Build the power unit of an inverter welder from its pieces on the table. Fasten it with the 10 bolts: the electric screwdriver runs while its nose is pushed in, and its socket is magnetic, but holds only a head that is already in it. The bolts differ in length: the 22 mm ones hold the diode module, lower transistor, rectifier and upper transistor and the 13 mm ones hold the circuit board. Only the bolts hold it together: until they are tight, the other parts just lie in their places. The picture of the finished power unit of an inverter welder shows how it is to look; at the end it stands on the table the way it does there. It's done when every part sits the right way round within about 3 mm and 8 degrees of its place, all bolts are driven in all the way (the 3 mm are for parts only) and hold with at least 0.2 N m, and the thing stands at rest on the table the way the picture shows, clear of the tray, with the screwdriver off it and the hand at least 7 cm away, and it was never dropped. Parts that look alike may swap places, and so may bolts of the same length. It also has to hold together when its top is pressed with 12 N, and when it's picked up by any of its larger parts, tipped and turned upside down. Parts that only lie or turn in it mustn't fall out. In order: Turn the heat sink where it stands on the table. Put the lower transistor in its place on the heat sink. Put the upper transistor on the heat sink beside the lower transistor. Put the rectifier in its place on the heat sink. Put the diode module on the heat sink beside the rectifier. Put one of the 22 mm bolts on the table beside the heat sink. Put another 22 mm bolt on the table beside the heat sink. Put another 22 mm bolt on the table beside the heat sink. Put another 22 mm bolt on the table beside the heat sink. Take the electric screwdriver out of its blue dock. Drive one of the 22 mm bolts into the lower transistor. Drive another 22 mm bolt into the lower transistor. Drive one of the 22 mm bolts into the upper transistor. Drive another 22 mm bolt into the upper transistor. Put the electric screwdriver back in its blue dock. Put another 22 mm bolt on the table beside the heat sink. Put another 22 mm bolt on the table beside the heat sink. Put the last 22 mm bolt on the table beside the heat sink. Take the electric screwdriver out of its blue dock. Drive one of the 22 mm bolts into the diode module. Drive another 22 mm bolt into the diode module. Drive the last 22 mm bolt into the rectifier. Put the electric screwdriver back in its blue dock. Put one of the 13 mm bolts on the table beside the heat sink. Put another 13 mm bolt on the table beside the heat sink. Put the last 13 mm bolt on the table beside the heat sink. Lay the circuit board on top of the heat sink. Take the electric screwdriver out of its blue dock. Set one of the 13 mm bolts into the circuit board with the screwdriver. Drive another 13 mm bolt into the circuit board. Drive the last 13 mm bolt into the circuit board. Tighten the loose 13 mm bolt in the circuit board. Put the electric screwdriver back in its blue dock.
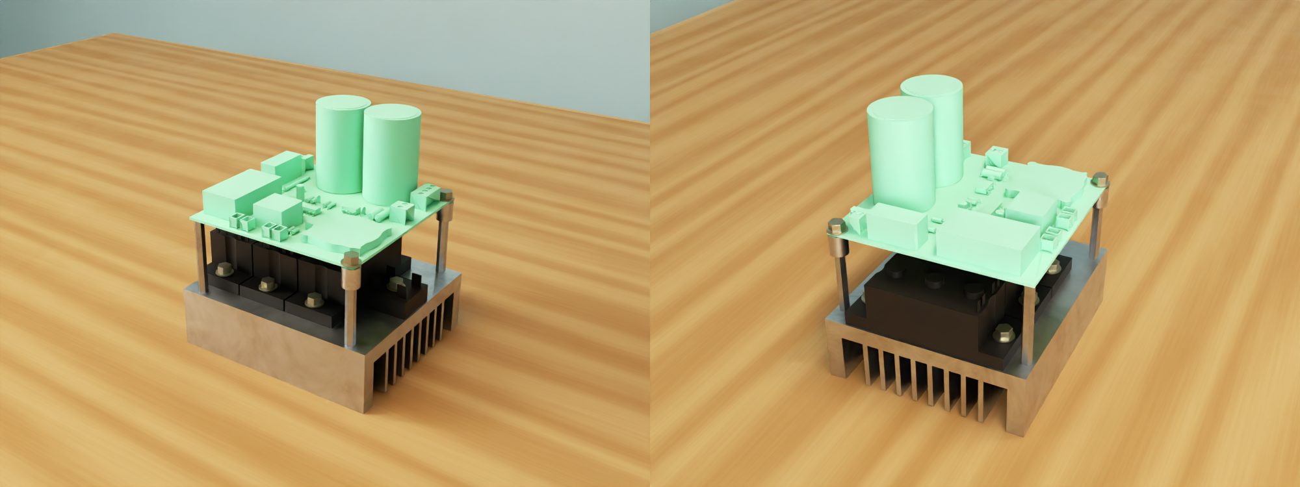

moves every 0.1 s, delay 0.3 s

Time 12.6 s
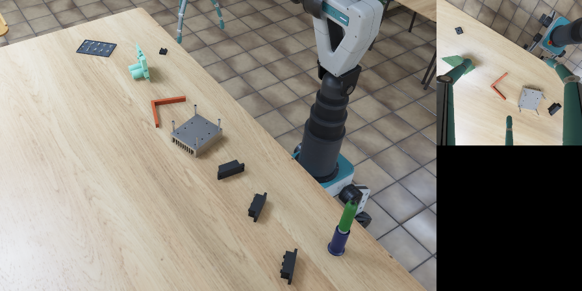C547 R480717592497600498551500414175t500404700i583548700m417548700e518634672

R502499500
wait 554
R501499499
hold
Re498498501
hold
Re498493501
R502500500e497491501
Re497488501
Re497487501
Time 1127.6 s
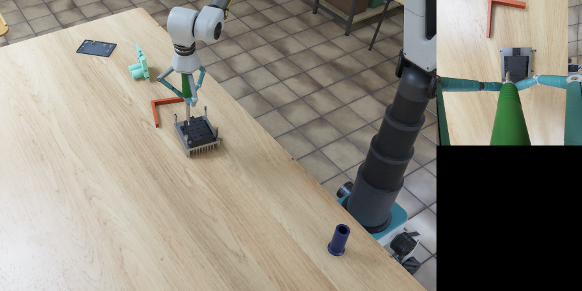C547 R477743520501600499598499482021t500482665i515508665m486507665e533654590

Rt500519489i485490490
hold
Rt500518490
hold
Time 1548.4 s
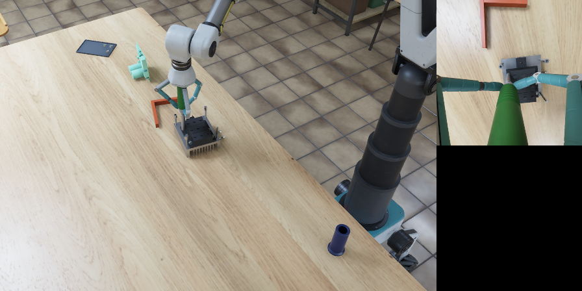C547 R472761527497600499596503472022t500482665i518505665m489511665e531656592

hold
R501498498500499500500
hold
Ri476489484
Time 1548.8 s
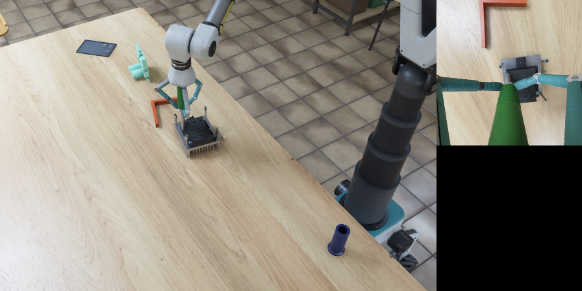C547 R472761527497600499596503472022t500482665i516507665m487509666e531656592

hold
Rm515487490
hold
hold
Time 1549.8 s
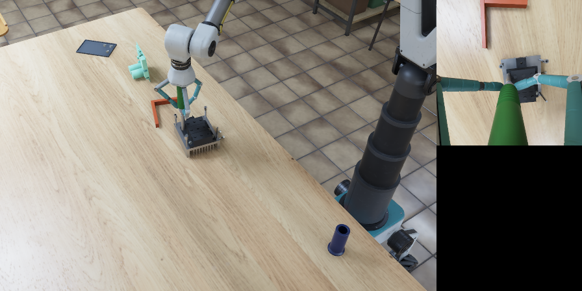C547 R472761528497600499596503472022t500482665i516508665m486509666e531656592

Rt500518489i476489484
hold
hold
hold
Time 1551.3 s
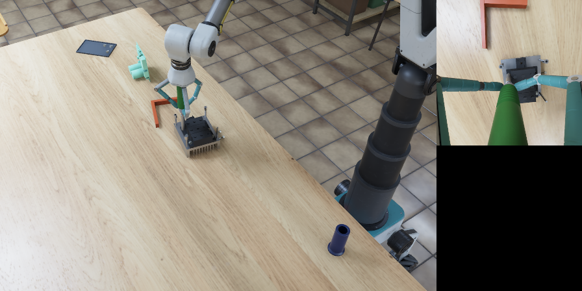C547 R472761528497600500596503472022t500482665i515508665m486509666e531656592

hold
hold
hold
Ri477490484
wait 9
Ri477490485
hold
hold
hold
hold
hold
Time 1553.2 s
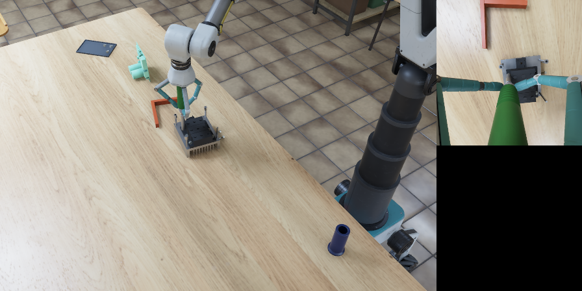C547 R472761528497600500596503472022t500482665i515508665m485509666e531656592

Rm517486488
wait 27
R502498498
R502496498
R502492498
R502487498m517486487
R502478497
R503469498i478490485m518487487
R509466501499499502500
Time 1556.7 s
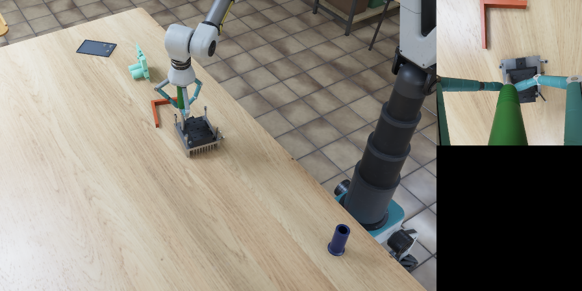C547 R472761528497600500596502472022t500482665i514508665m485508666e531656592

R516467505498497504500m520488487
R527470508497495506500t500517489i480488485
R538475513497493509500
R550483516496491511500
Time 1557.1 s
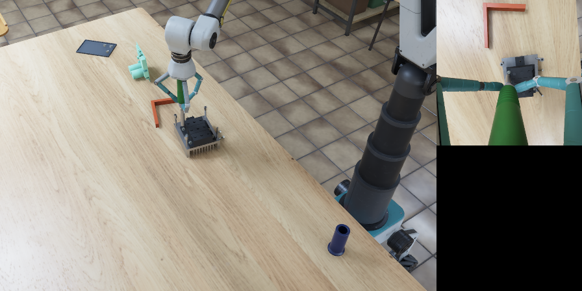C547 R473753527496600499596503473022t500482665i512510665m483507666e531653595

R560490518496490514500m521489487
R564497519496489515500
R565502518496489515500
R560510516496489516500
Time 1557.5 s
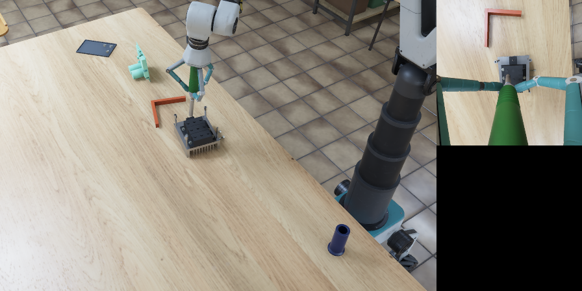C547 R482745531487599495597512479022t500482665i512510665m483507666e538649609

R554517514496489517500i481487486
R545525513496489520500m521489487
R538531511495489522500
R533535511496489524500
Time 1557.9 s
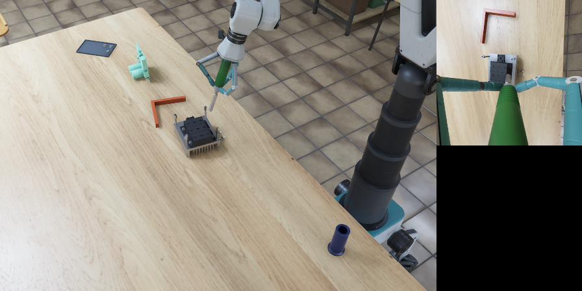C547 R501745536470595488595529491022t500482665i512510665m483508666e550646625

R531536510496489526500
R530536510496488528500
R531538510497488531500m521490487e496540485
R531540509497489532500
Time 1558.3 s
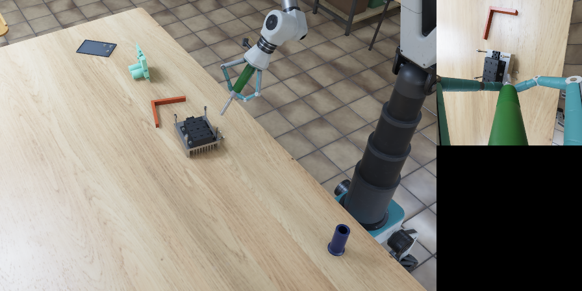C547 R513754540450584480586551500022t500482665i512509665m484508666e557648631

R529539507497490532500i481487486
R524536505497492528500t500517490
R518531503498494523500
R513525501498497517500i481486486
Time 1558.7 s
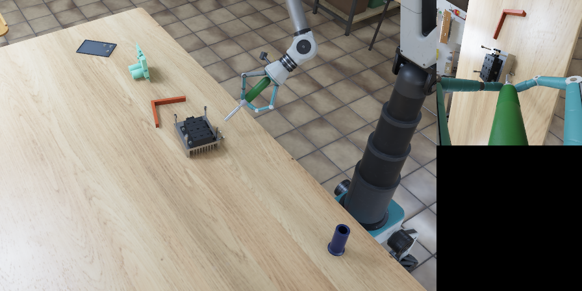C547 R520766543427562471563577508022t500482665i512509665m484508665e556661627

R507517500499499511500
R504510499
R501505500500500502500
Rm521490487
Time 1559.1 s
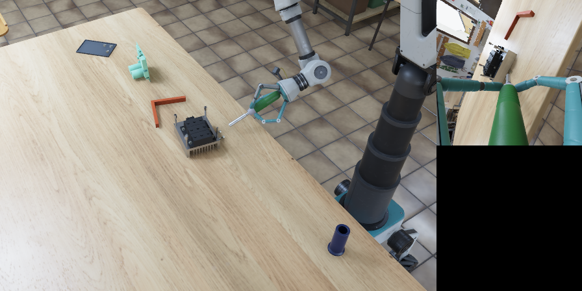C547 R526775544415538463538592509021t500482665i513509665m484508665e557680617

R501499500
hold
hold
hold
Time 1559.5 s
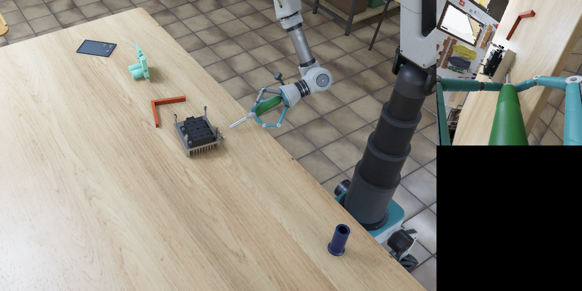C547 R526778544413533463532594508021t500482665i513509665m484508665e558685615

hold
hold
hold
Ri482486486
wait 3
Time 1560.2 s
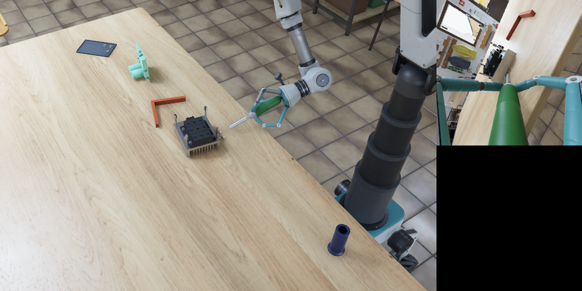C547 R526778544413533463533594508021t500482665i513509665m484508665e558685615

Rm521490487
Ri481486486
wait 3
Ri482485486
hold
hold
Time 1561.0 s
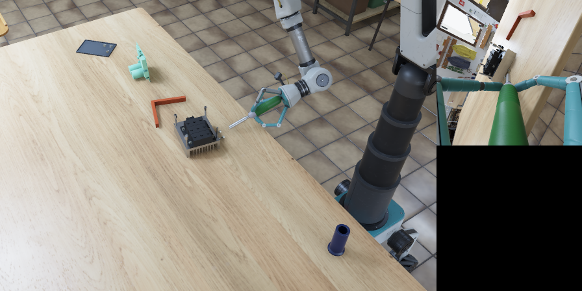C547 R526778544413533463533594508021t500482665i513509665m485508665e558685615

hold
hold
Rm521490486
hold
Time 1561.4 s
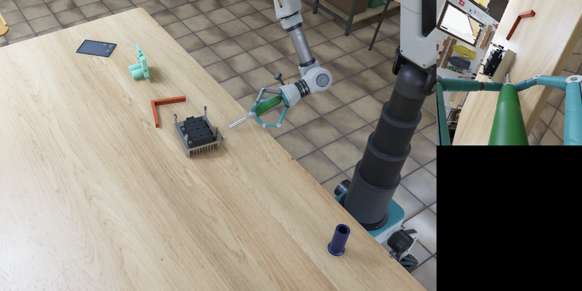C547 R526778544413533463533594508021t500482665i514508665m485509665e558685615

hold
Ri481486486
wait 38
Rm521489485
hold
hold
hold
hold
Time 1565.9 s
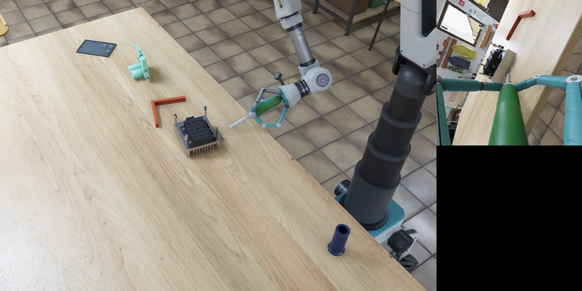C547 R526778544413533463533594508021t500482665i514508665m485509665e558685615

hold
Ri481487486
hold
hold
hold
hold
hold
hold
hold
hold
hold
Ri481487487
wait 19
Rm522489485
hold
hold
hold
hold
hold
hold
hold
hold
hold
hold
hold
Rm522488484
hold
hold
hold
hold
hold
hold
hold
hold
hold
hold
hold
hold
R499500500500500501500
R495503500500499501500
R491506500499499502500
R488507501499498502500
R488506499499499502500
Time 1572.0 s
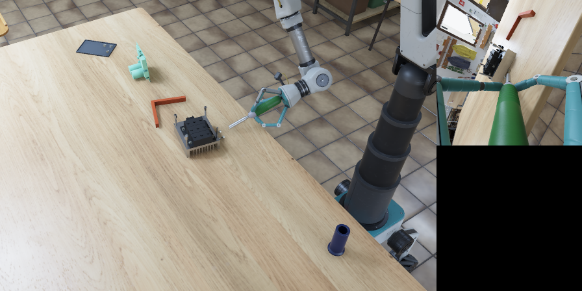C547 R526778544413533463532594508021t500482665i514508665m485509665e558685615

R490504498
R493502497
R495501497
hold
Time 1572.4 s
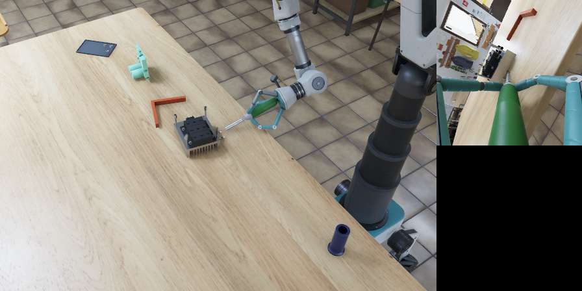C547 R522780544413530461530595508021t500482665i514508665m485509665e558686613

R499499499t500516491
hold
hold
hold
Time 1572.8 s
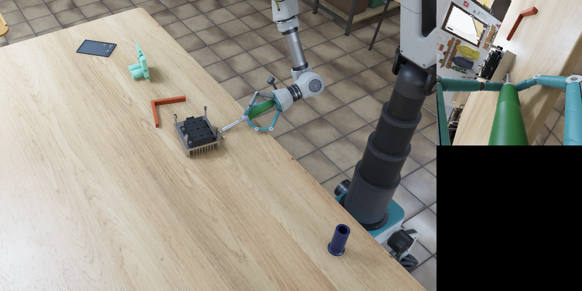C547 R520781543413530461529595508021t500482665i514508665m485509665e558687612

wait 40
Rm521488484
hold
hold
hold
hold
hold
hold
hold
hold
hold
hold
hold
hold
hold
hold
hold
hold
hold
hold
hold
hold
hold
hold
hold
hold
hold
hold
hold
hold
hold
hold
hold
hold
hold
hold
hold
hold
hold
hold
hold
R501498499
R501497498
R499497498
R498498497
R497498498
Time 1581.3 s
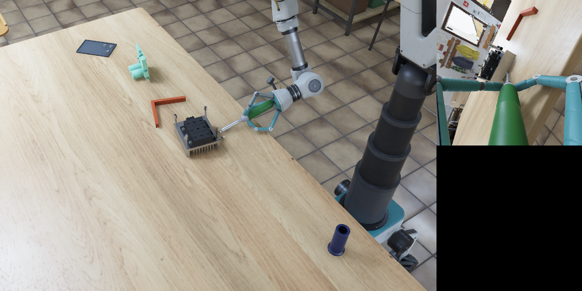C547 R520782543413530461529595508021t500482665i514508665m485509665e558687612

R497498497
R497498498
R498499498
R498500498
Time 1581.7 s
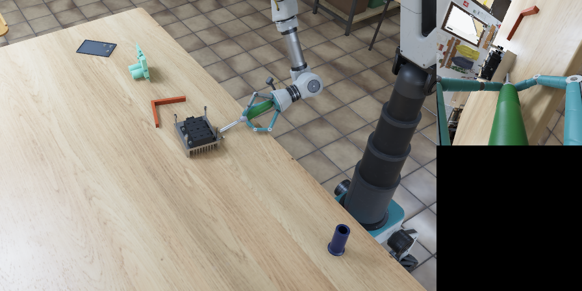C547 R519781542413530461529595508021t500482665i514508665m485509665e557686612

R499500498
hold
Ri481488487
hold
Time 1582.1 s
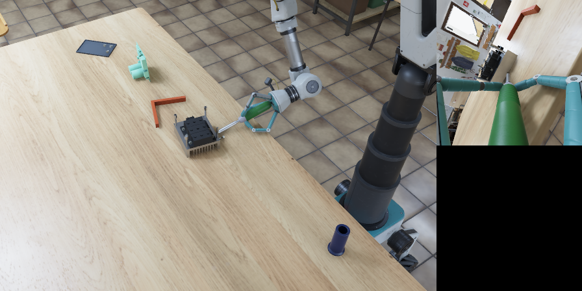C547 R517782542413530461529595508021t500482665i514508665m485509665e557686612

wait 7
R499499499
R498500498
R497500498
R497501497
R497501497
hold
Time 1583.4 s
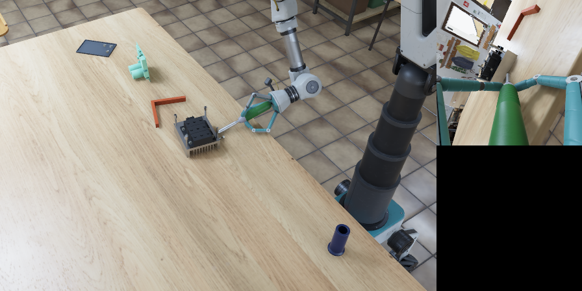C547 R517782542413530461529595508021t500482665i514508665m485508665e557687612

R497500498
hold
R497499498
hold
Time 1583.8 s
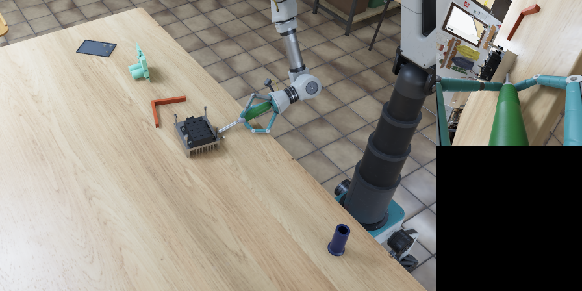C547 R517782541413529461529595507021t500482665i514508665m485508665e557687611

R498498498
hold
hold
hold
hold
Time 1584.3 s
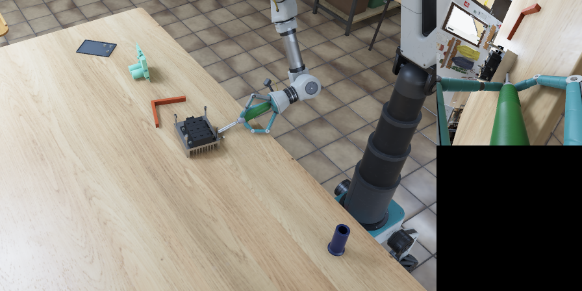C547 R517782541413529461529595507021t500482665i514508665m485509665e557687611

hold
hold
hold
hold
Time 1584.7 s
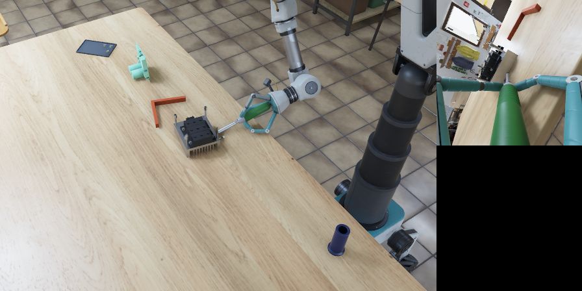C547 R516782541413530461529595507021t500482665i514508665m485509665e557687611

hold
hold
hold
R499498499
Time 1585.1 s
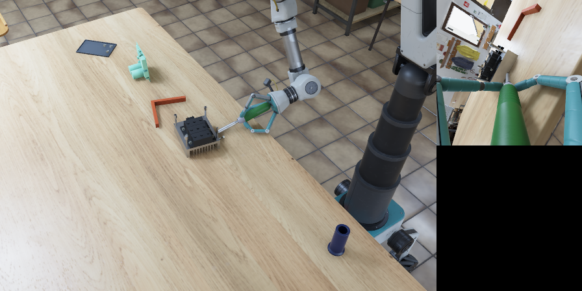C547 R516782541413530461529595507021t500482665i514508665m485509665e557687611

R499496499
R501495499
R504494501
R508493503e499495502
R515492506
R522490509501500499500
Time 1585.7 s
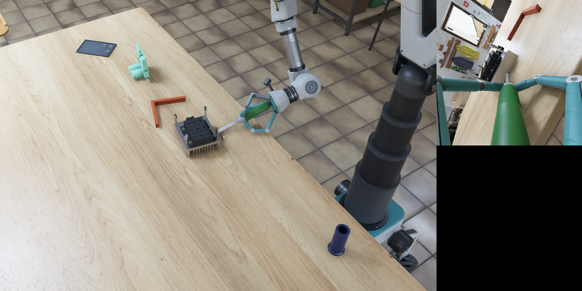C547 R517781541413530461529595508021t500483665i514509665m485509665e557686612

R525490509501501498500
R524492509502502497500
R517494506
R510496503501501498500
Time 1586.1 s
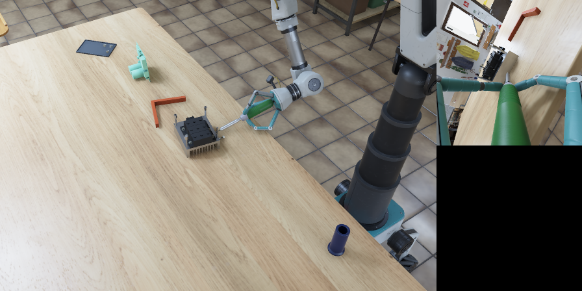C547 R520779543413530461530595508021t500483665i514509665m485509665e557685613

hold
hold
hold
hold
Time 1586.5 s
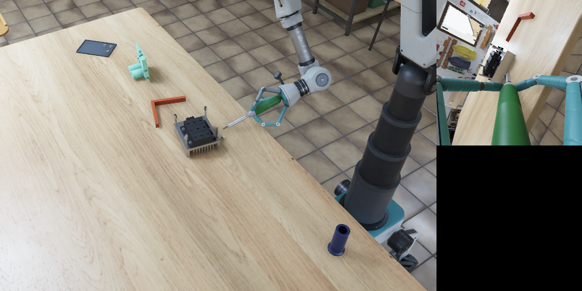C547 R526778545413533463532594509021t500483665i514509665m485509665e558684615

hold
hold
Rt500515492
hold
hold
hold
hold
hold
Ri481487486
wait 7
Ri481488486
hold
hold
hold
hold
hold
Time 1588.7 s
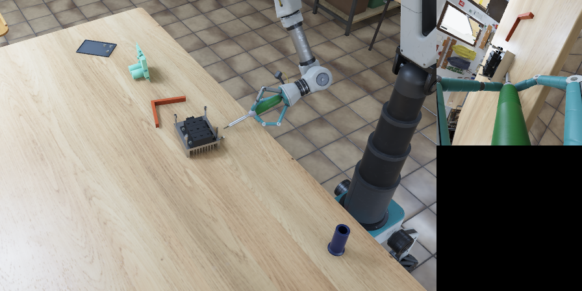C547 R526778546413534463533594509021t500482665i514509665m485509665e559684615

hold
hold
Rm522487483
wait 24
Rt500515493
hold
hold
Rm522488483
hold
hold
hold
hold
hold
hold
hold
hold
hold
Ri480488485
hold
hold
Rm522487483
hold
hold
hold
hold
hold
hold
hold
hold
hold
hold
hold
hold
hold
hold
hold
hold
hold
hold
hold
hold
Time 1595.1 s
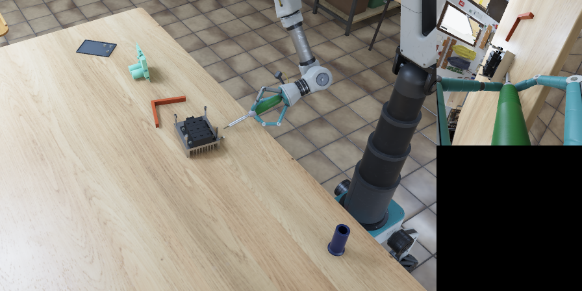C547 R526778546413534463533594509021t500483665i514509665m485509665e559684615

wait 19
Rm522488483
hold
hold
hold
hold
hold
hold
hold
hold
R501496499500500498500
R500491499501500496500
R497483499501501492500
R494474498502502486500
R490463496502504479500t500514493
R486454494502506473500
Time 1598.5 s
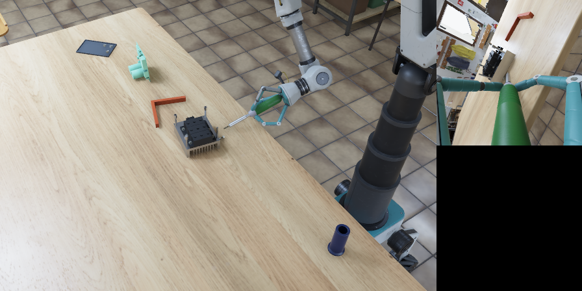C547 R526777545414535463534594509021t500483665i514509665m485509665e558683616

R482448491502508469500
R479446489502509467500
R479448487502509468500
R479453487502509470500
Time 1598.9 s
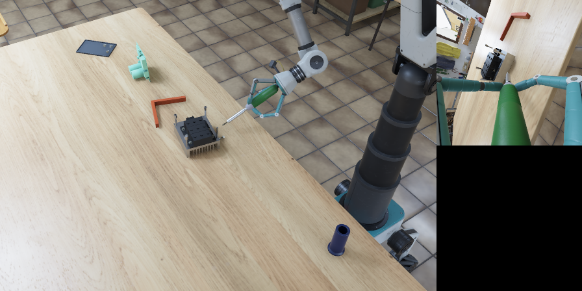C547 R523769545421553468553584509021t500483665i514509665m485509665e557667624

R479458487502509472500
R476465488503510474500
R472470488505510474500
R467474487506510474500
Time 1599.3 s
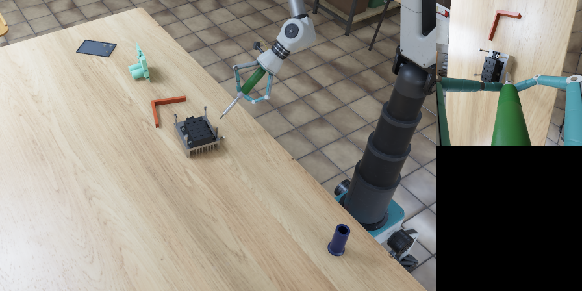C547 R516755543443579478581559503021t500483665i514509665m485509665e559648632

R459479486507511473500
R454483485508511473500e460505457
R455487485507510475500
R462490486506509479500m521488484
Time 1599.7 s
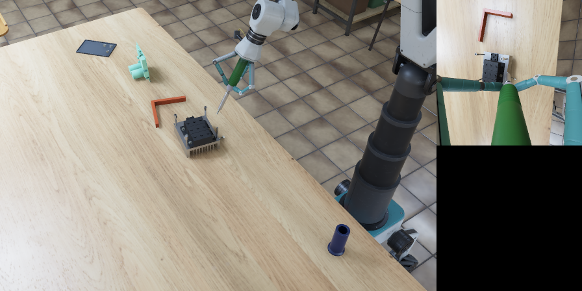C547 R508747540467593487594533495021t500483665i514509665m486509665e555645630

R474493490505506486500
R485494495504504491500
R493495498
R498497499
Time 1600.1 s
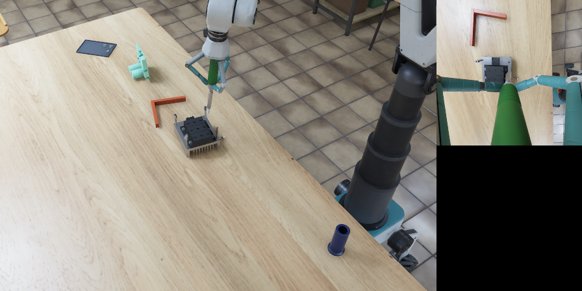C547 R494744537494600496599505485021t500483665i514508665m486509665e542647615

hold
R501498500500500501500
hold
hold
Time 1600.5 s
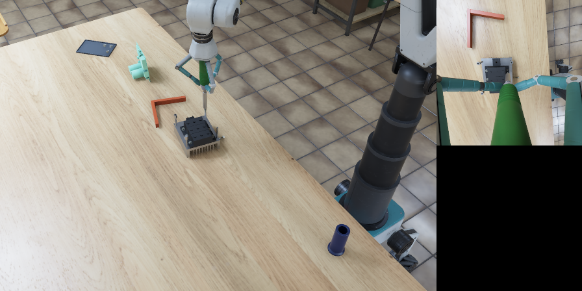C547 R491743536502600500598498482021t500482665i514508665m486509665e538648609

hold
Rt500515493
Rm521488485
hold
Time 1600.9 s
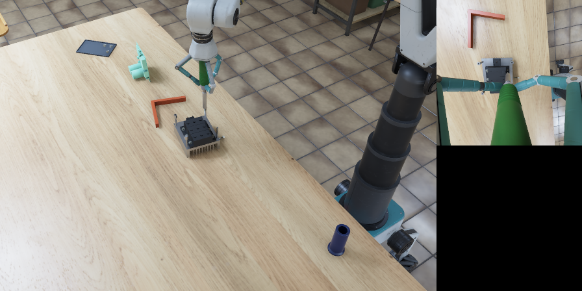C547 R490743536501600500598498482021t500482665i514508665m486509665e538648609

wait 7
Rt500515492
hold
Ri481487485
hold
hold
Ri480488485
hold
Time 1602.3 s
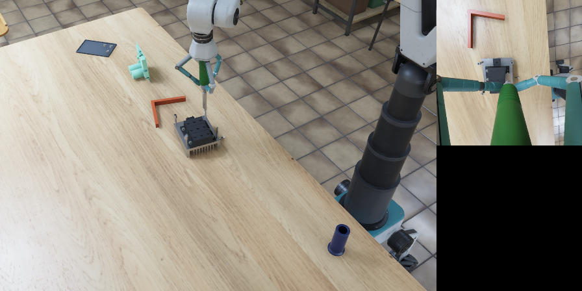C547 R490743536501600500598499482021t500482665i514508665m486509665e538648609

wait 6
Rm520487486
hold
hold
hold
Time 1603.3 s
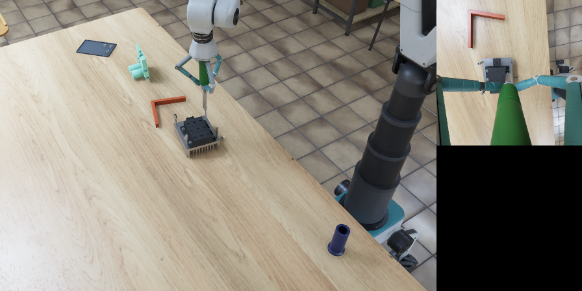C547 R490743536501600500598499482021t500482665i514508665m486509665e538648609

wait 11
Ri480488484
hold
hold
hold
hold
hold
Rm520487487
hold
hold
hold
Rt500516491
hold
hold
hold
hold
hold
hold
Rm519487487
hold
hold
hold
hold
hold
